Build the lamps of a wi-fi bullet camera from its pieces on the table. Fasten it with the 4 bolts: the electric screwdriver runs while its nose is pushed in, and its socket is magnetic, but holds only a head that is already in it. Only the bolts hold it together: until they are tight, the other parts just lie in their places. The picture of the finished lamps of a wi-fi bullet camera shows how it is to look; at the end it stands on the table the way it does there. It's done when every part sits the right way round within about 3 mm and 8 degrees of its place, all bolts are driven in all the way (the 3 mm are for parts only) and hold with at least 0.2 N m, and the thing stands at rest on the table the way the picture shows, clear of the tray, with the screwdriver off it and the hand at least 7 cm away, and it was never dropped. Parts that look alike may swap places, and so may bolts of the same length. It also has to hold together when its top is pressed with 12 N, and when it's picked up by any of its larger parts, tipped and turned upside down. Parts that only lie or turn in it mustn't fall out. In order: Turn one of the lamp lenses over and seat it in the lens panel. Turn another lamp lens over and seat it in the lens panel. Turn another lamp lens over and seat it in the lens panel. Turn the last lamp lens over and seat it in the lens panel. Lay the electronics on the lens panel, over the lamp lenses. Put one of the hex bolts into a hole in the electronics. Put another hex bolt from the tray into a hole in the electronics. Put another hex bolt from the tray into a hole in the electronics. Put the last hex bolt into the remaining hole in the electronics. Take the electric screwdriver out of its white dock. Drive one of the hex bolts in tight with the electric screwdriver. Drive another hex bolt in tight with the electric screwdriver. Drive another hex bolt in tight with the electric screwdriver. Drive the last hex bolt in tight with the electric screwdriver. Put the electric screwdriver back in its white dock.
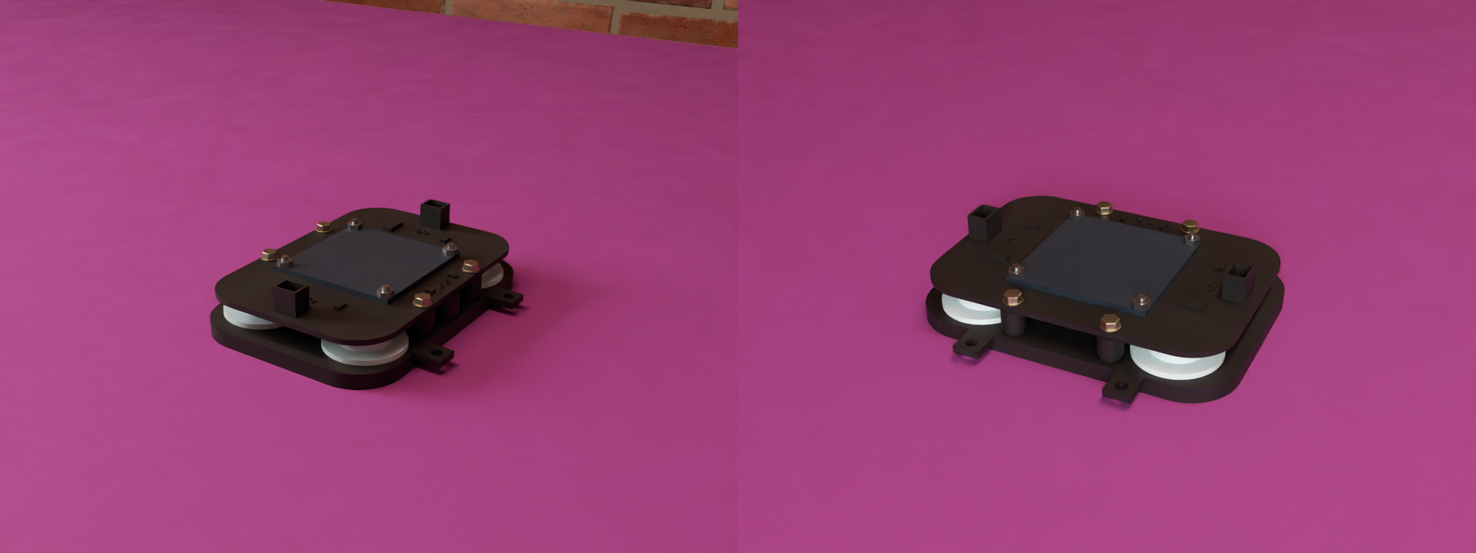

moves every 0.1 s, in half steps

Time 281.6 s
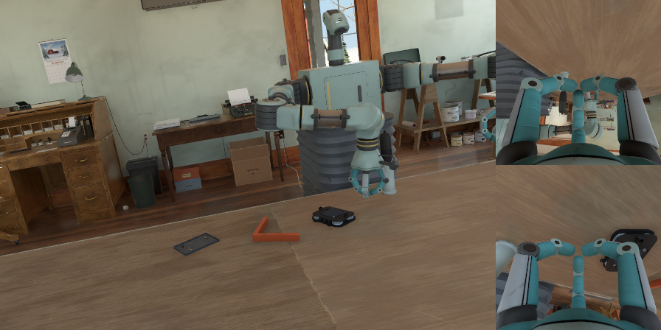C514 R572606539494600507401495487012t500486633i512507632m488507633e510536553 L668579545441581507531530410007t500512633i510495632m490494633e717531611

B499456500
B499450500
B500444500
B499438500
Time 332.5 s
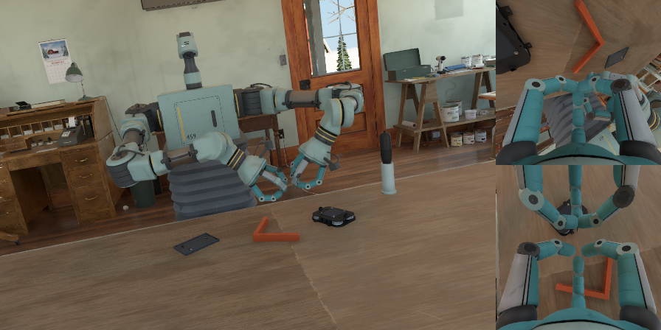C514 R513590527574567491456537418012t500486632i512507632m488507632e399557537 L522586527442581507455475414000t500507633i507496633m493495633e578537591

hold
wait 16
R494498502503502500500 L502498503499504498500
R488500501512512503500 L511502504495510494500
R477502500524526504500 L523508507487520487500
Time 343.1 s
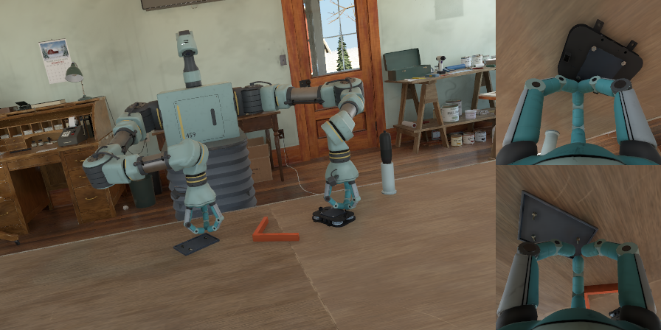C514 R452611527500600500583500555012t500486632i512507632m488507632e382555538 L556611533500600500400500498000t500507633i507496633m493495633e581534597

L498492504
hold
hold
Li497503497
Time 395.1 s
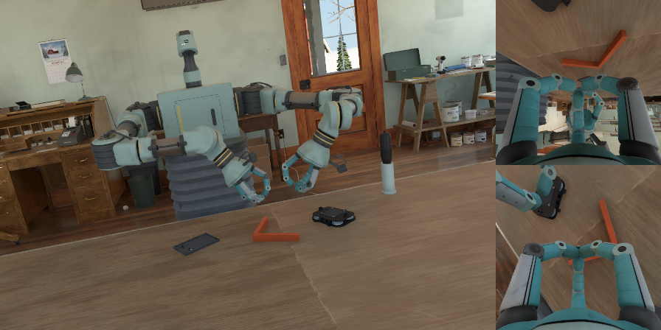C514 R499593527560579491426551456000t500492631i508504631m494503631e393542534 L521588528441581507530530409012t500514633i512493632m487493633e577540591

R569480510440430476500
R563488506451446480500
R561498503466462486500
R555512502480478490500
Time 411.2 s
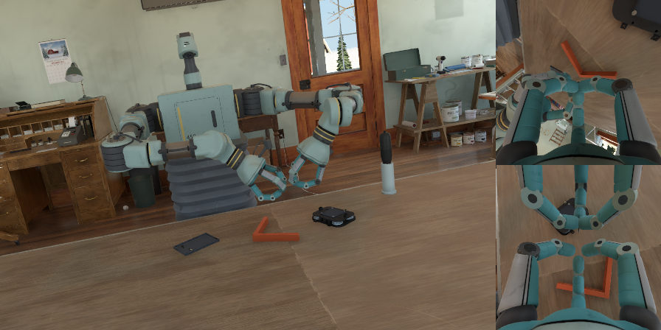C514 R512590528573567492456537418012t500486633i512507632m488507632e399545535 L521585527442581507579559484000t500508633i507496633m493496633e577538591

R471504495526530505500 L537520522506486475500
R459506494539546508500 L556532530507480464500
R450508491550558509500 L570542537507474454500
R446510489557568511500 L579548542508470448500
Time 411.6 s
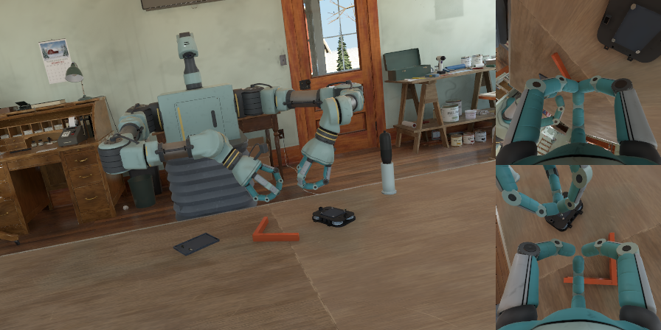C514 R507591527569571489440548436012t500486633i512507632m488507632e396546535 L529590531454589505589546493000t500508633i507496633m493496633e580536594

R442512487561572510500 L581550546505468445500
R439512487563574512500 L583550544505466445500
R436514484564574511500 L579548542501466446500
R436514484563574512500 L572546540501466449500
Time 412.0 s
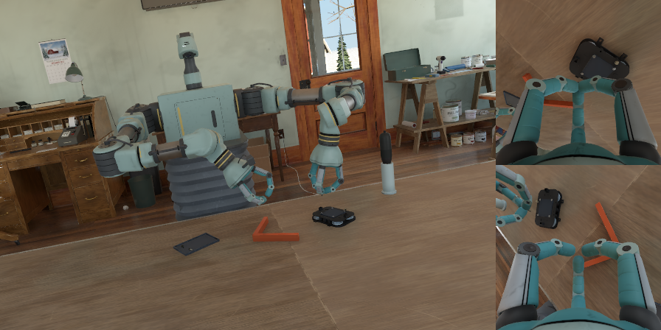C514 R498593524561579489421558482012t500486633i512507632m488507632e392548535 L543599537481598502598519511000t500508633i507496633m493496633e583535600

R436514484561576510500 L557544534500474457500
R438512485560578512500 L538544523499482473500
R439510487554580511500 L521536514
R439510487550584512500
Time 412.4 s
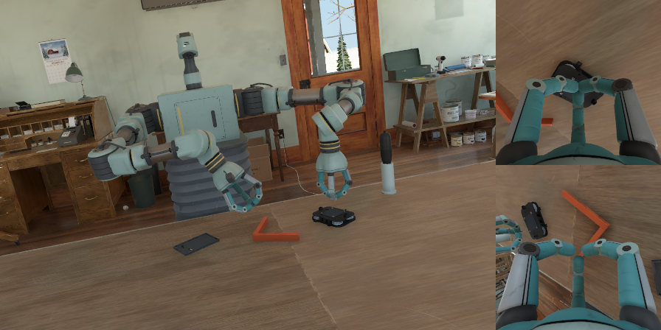C514 R489596522553584492420553527012t500486633i512507632m488507632e388550535 L550605541498600500597502522000t500508633i507496633m493496633e584536603

R440512486545586513500 L502510503
R440512486541588514500
R439514484541588514500
R439514484540588515500
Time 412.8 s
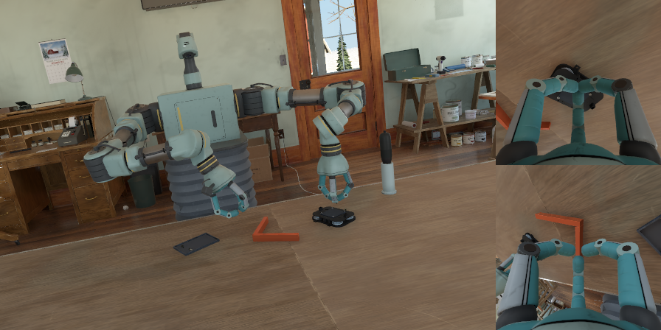C514 R479598520542590491444534576012t500486633i512507632m488507632e385550536 L551608541499600500597501523000t500508633i507496633m493496633e584537603

R439514487541588514500
R439514487541588514500
R439514487540590515500
R438514485537592514500
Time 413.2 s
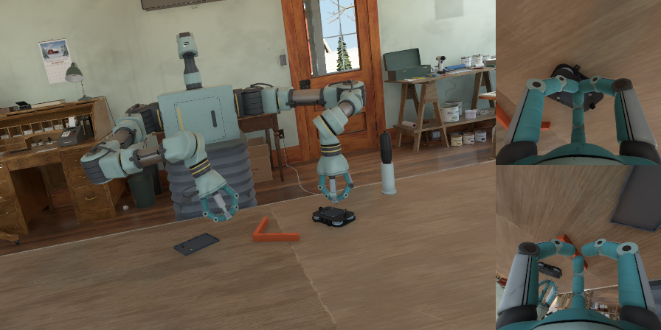C514 R469601518532595494484512598012t500486633i512507632m488507632e382552536 L551608541499600500597501523000t500508633i507496633m493496633e584537603

R438512485530592515500
R438512485524594514500
R440512486520594515500
R440512486517596515500
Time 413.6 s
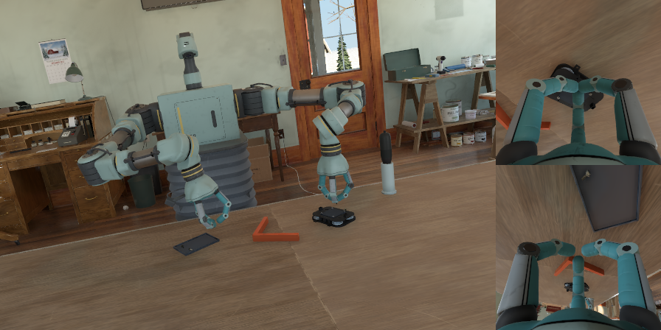C514 R460603515522597495533498594012t500486633i512507632m488507632e380552537 L551608541499600500597501523000t500508633i507496633m493496633e584537603

R440514486515596516500
R442514487515596516500
R446514486516596518500
R452514487516596518500
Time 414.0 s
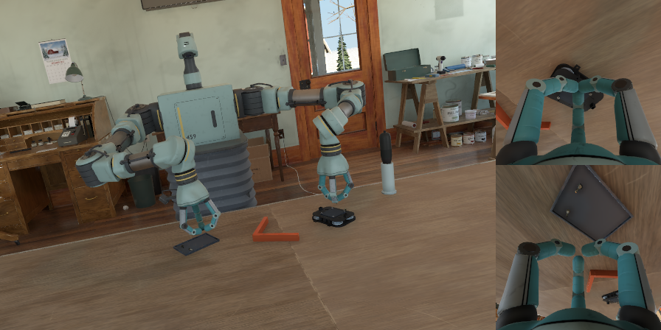C514 R451606513511599495576495565012t500486633i512507632m488507632e378553537 L551608541499600500597501523000t500508633i507496633m493496633e584537603

R456514486514588517500
R459514489511576514500
R463518491507556509500
R468524495505534506500e492510503
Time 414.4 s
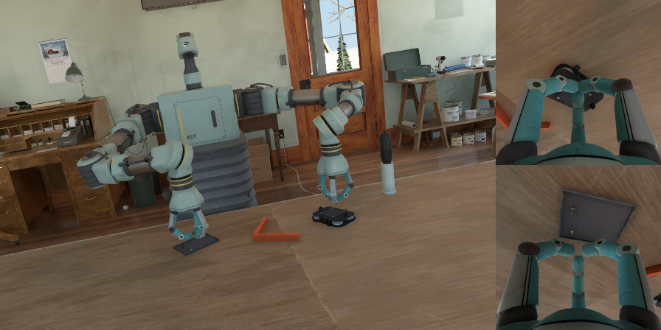C514 R445608511501600499596499527012t500486633i512507632m488507632e378554537 L551608541499600500597501523000t500508633i507496633m493496633e584537603

R478524497502518503500
R487518500
hold
hold
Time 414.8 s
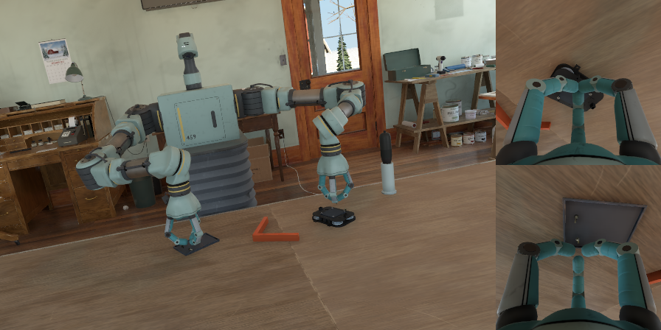C514 R442612510500600500598500520012t500486633i512507632m488507632e377556538 L551608541499600500597501523000t500508633i507496633m493496633e584537603

R498498501
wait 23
L497500502
L494508502
L493514501
L492518499
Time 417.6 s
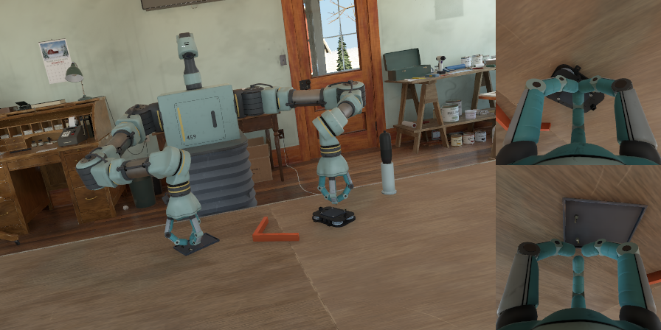C514 R442612510500600500598500520012t500486633i512507632m488507632e377556538 L551609541499600500597501523000t500508633i507496633m493496633e584537603

L494516499
L497512500
L497508500
hold
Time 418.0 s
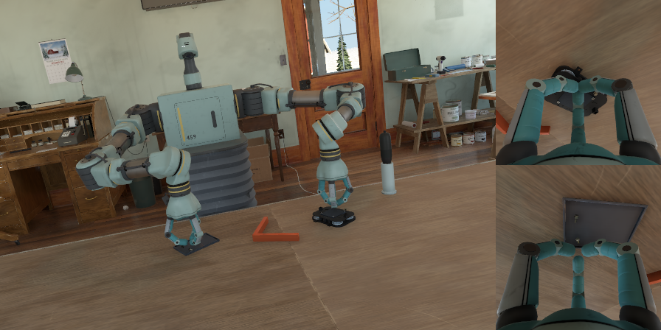C514 R442612510500600500598500520012t500486633i512507632m488507632e377556538 L551611541499600500597501523000t500508633i507496633m494496633e584539602

hold
hold
hold
hold
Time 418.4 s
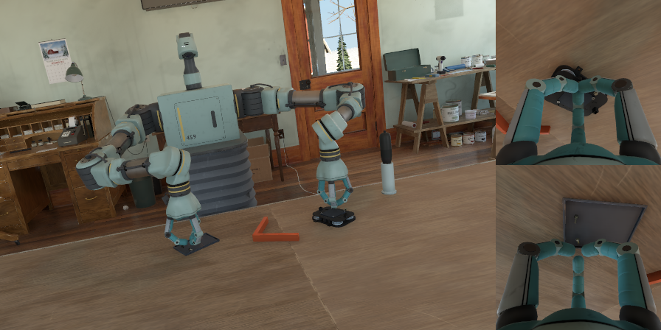C514 R442612510500600500598500520012t500486633i512507632m488507632e377556538 L550611541499600500597501523000t500508633i507496633m493496633e583539602

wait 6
Lm504503497
hold
hold
Lt500497498
hold
hold
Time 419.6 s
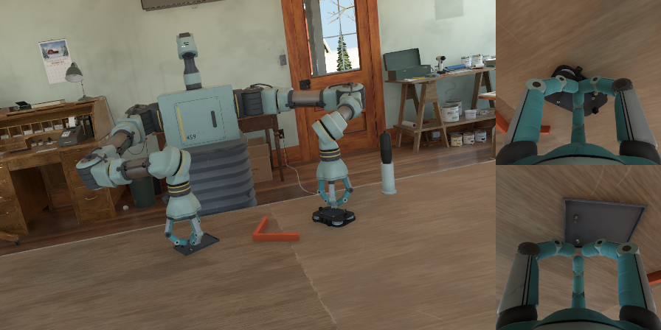C514 R442612510500600500598500520012t500486633i512507632m488507632e377556538 L550611541499600500597501523000t500508633i507496633m493496633e583539602

hold
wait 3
L500500503
L500496503
L498494504
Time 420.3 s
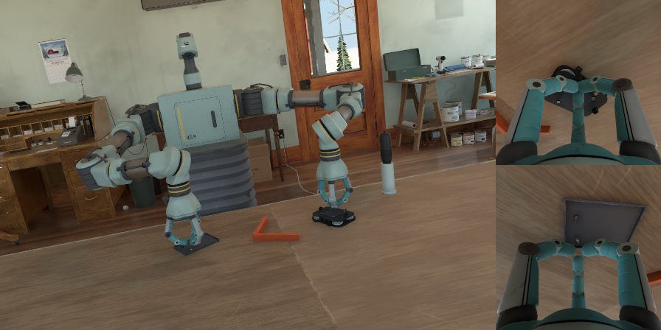C514 R442612510500600500598500520012t500486633i512507632m488507632e377556538 L550611541499600500597501523000t500508633i507496633m493496633e583539602

L498492504
L499492506
L501494504
hold
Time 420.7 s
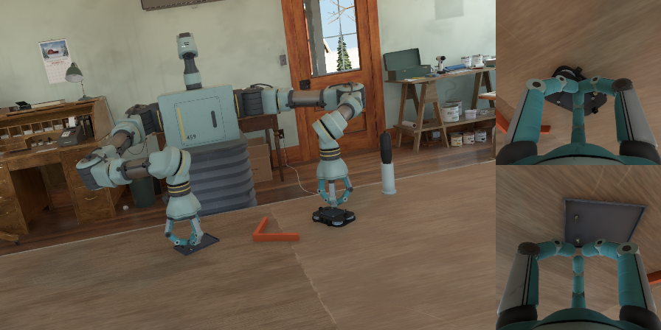C514 R442612510500600500598500520012t500486633i512507632m488507632e377556538 L551611541499600500597501523000t500508633i507496633m493496633e584538602

L500500503
L498502501
L498504501
L498504501
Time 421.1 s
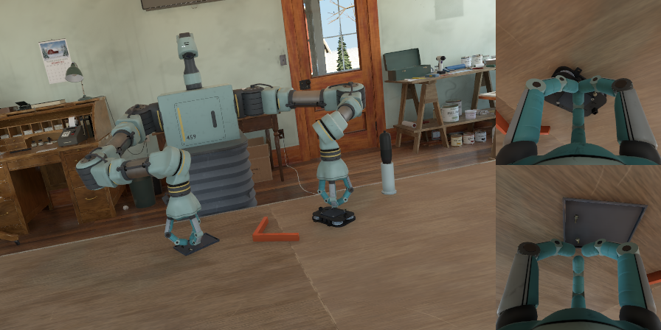C514 R442612510500600500598500520012t500486633i512507632m488507632e377556538 L551611541499600500597501523000t500508633i507496633m493496633e584539602

hold
hold
hold
hold
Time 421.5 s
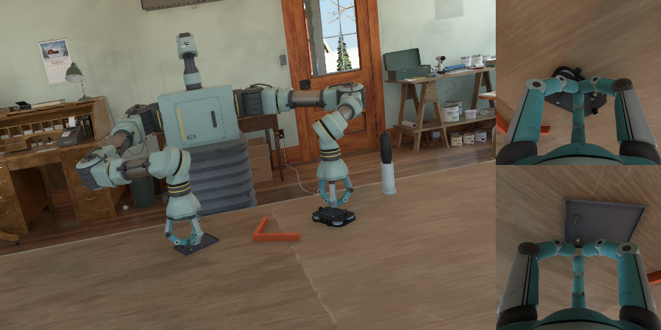C514 R442612510500600500598500520012t500486633i512507632m488507632e377556538 L551611541499600500597501523000t500508633i507496633m493496633e584539602

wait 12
Li497503498
hold
Lm505502497
hold
Li497502498
hold
L497500502
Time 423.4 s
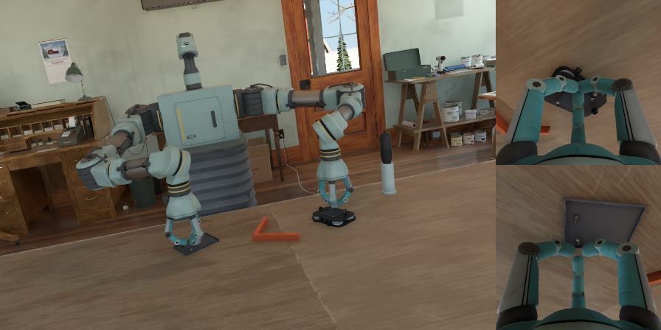C514 R442612510500600500598500520012t500486633i512507632m488507632e377556538 L551611541499600500597501523000t500508633i507496633m493496633e584539602

L497494502
L498490501
L500490503
hold
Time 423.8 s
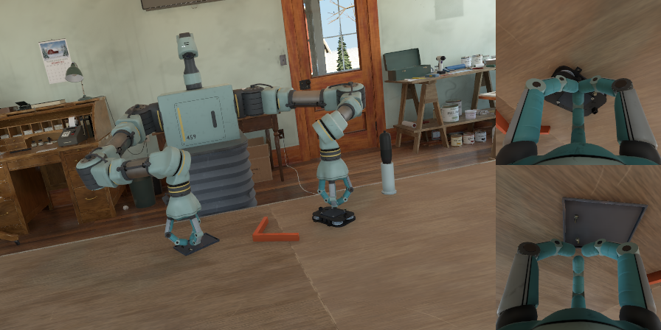C514 R443612510500600500598500520012t500486633i512507632m488507632e377556538 L551611541499600500597501523000t500508633i507496633m494496633e584538602

hold
L498498501
L498500501
L498502501
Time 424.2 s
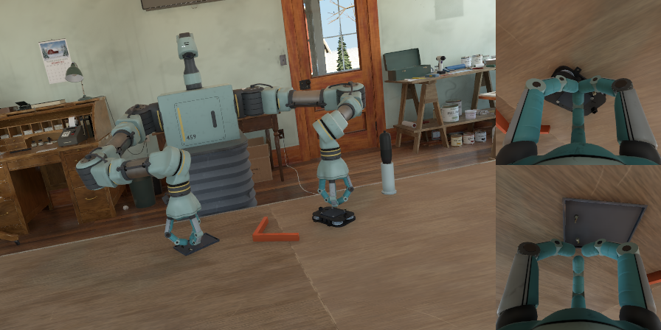C514 R442612510500600500598500520012t500486633i512507632m488507632e377556538 L551611541499600500597501523000t500508633i507496633m494496633e584538603

L498504501
hold
hold
hold
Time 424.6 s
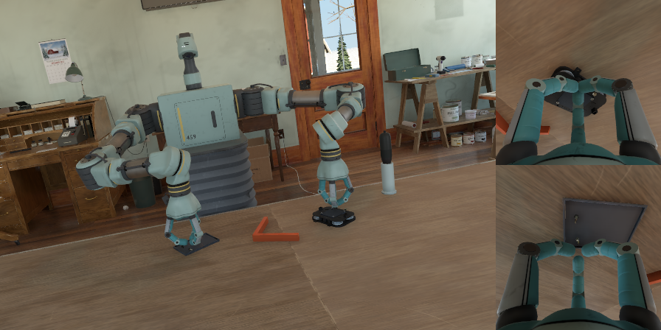C514 R442612510500600500598500520012t500486633i512507632m488507632e377556538 L551611541499600500597501523000t500508633i507496633m494496633e584539602

hold
Lm504503497
hold
hold
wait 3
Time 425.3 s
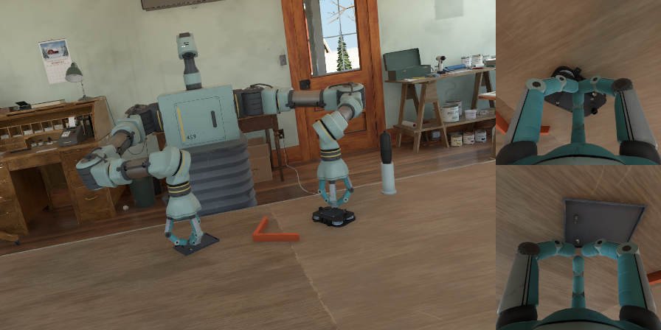C514 R442612510500600500598500520012t500486633i512507632m488507632e377556538 L551611541499600500597501523000t500508633i507496633m494496633e584539602

hold
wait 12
L497496502
L498492504
hold
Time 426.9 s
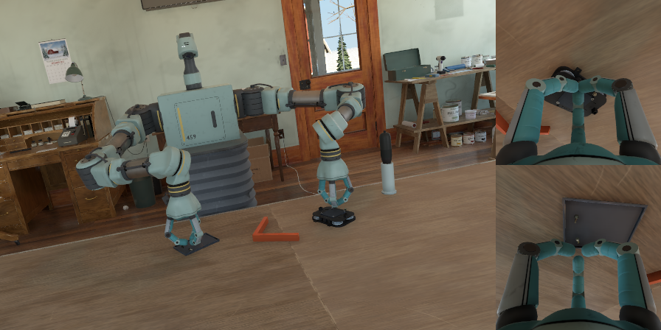C514 R442612510500600500598500520012t500486633i512507632m488507632e377556538 L551611541499600500597501523000t500508633i507496633m494496633e584539602

hold
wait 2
L497498502
L498500501
L498502501
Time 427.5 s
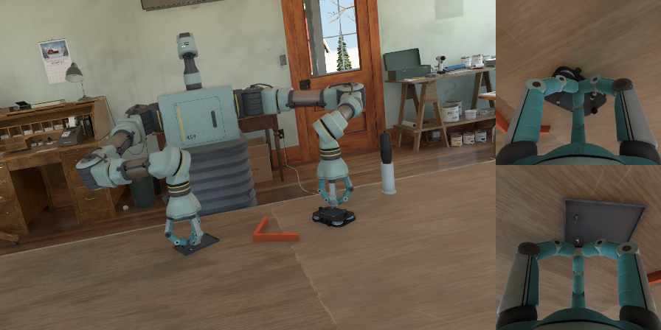C514 R442612510500600500598500520012t500486633i512507632m488507632e377556538 L551611541499600500597501523000t500508633i507496633m494496633e584538603

L498504501
hold
hold
hold
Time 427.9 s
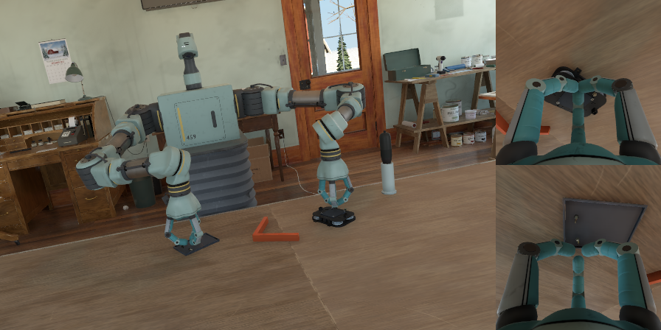C514 R442612510500600500598500520012t500486633i512507632m488507632e377556538 L551611541499600500597501523000t500508633i507496633m494496633e584539603

hold
hold
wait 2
Lm504503496
hold
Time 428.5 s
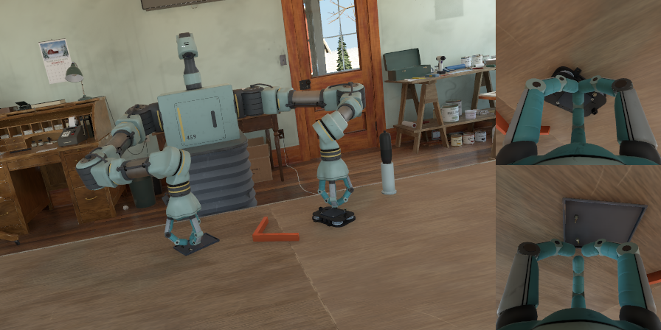C514 R442612510500600500598500520012t500486633i512507632m488507632e377556538 L551611541499600500597501523000t500508633i507496633m494496633e584539603

hold
hold
hold
hold
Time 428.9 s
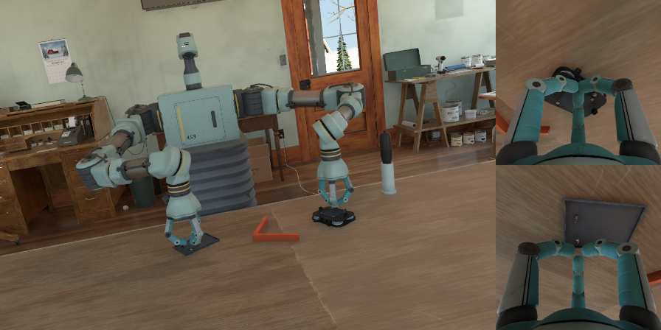C514 R442612510500600500598500520012t500486633i512507632m488507632e377556538 L551611541499600500597501523000t500508633i507496633m493496633e584539603

hold
hold
Lm504503497
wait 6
L497498502
L497494502
L498492501
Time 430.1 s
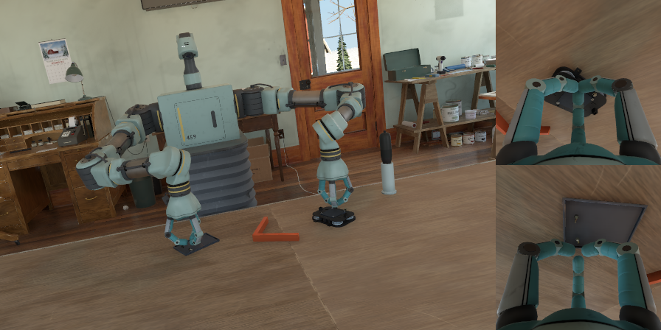C514 R442612510500600500598500520012t500486633i512507632m488507632e377556538 L551611541499600500597501523000t500508633i507496633m493496633e584539603

L498490501
L500492500
hold
L498498501
L498500501
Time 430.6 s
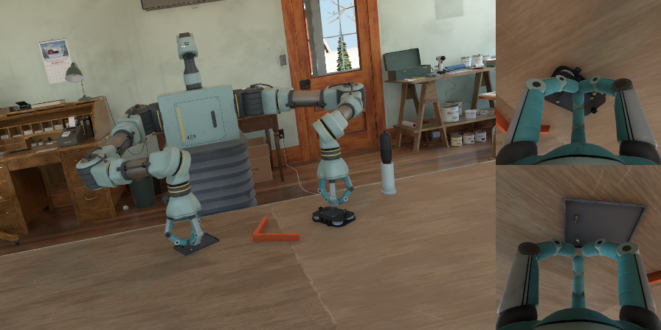C514 R442612510500600500598500520012t500486633i512507632m488507632e377556538 L551611541499600500597501523000t500508633i507496633m493496633e584538603

L498502501
L498502501
L497502502
hold
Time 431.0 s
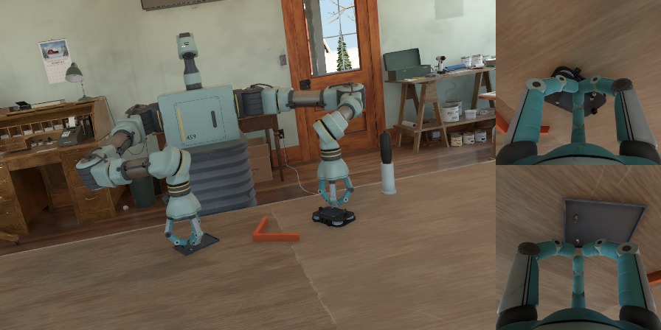C514 R442612510500600500598500520012t500486633i512507632m488507632e377556538 L551611541499600500597501523000t500508633i507496633m493496633e584539603

hold
hold
hold
Li496501498
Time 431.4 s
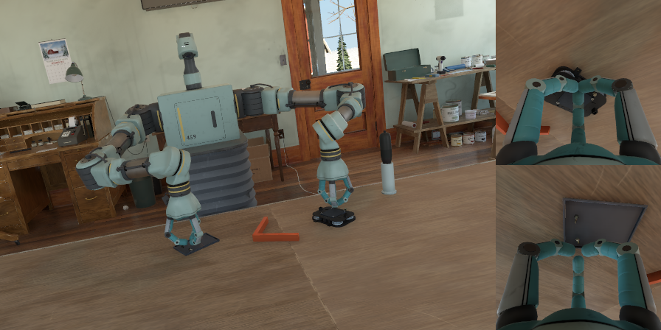C514 R442612510500600500598500520012t500486633i512507632m488507632e377556538 L551611541499600500597501523000t500508633i507496633m493496633e584539603

hold
hold
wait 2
Li496502498
Lm504502497
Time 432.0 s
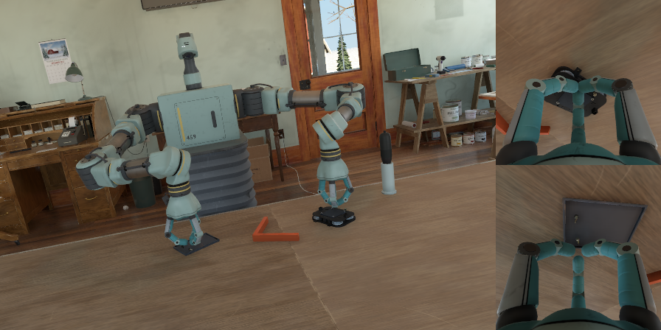C514 R442612510500600500598500520012t500486633i512507632m488507632e377556538 L551611541499600500597501523000t500508633i507496633m493496633e584539602

hold
hold
hold
hold
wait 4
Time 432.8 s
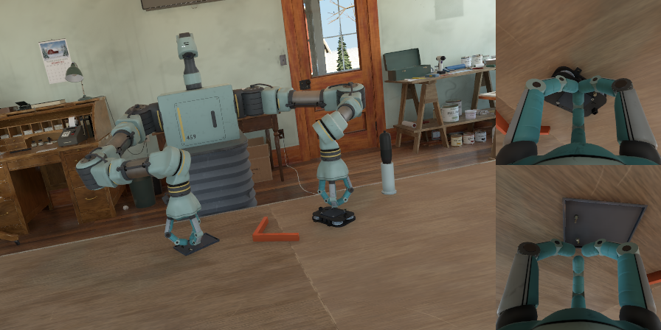C514 R442612510500600500598500520012t500486633i512507632m488507632e377556538 L551611541499600500597501523000t500508633i507496634m493496633e584539602

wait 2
L498496501i496503497
L498492501
hold
L500492500m504502498
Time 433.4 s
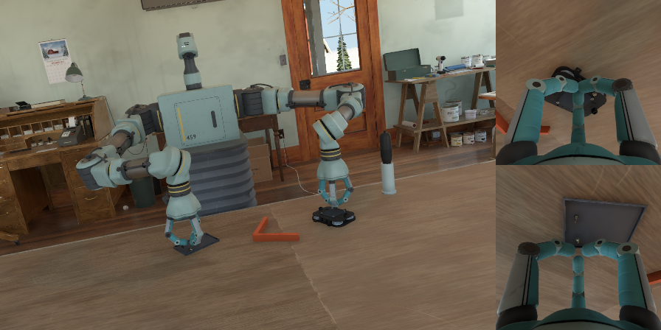C514 R442612510500600500598500520012t500486633i512507632m488507632e377556538 L551611541499600500597501523000t500508633i507496634m494496633e584539602

hold
hold
L498498501
L498500501
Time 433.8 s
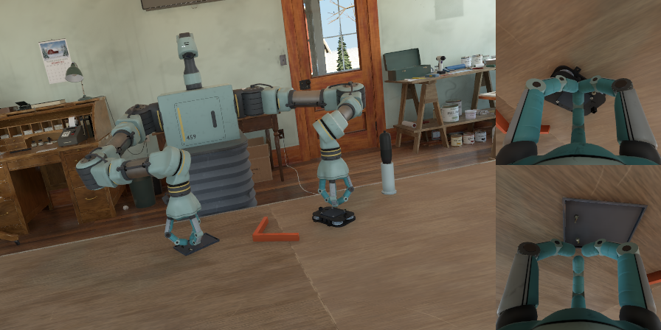C514 R442612510500600500598500520012t500486633i512507632m488507632e377556538 L551611541499600500597501523000t500508633i507496634m494496633e584538602

L497502500
L497504500
hold
hold
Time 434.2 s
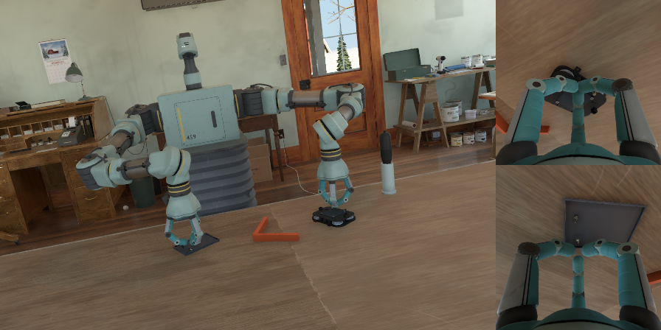C514 R442612510500600500598500520012t500486633i512507632m488507632e377556538 L551611541499600500597501523000t500508633i507496634m494496633e584539602

hold
hold
hold
hold
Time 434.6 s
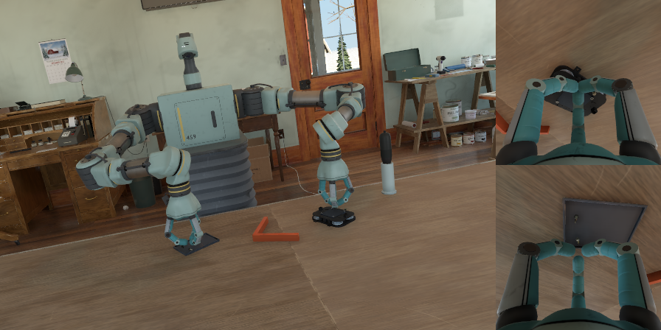C514 R442612510500600500598500520012t500486633i512507632m488507632e377556538 L551611541499600500597501523000t500508633i507496634m494496633e584539602

hold
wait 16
L500498503
L498492504
hold
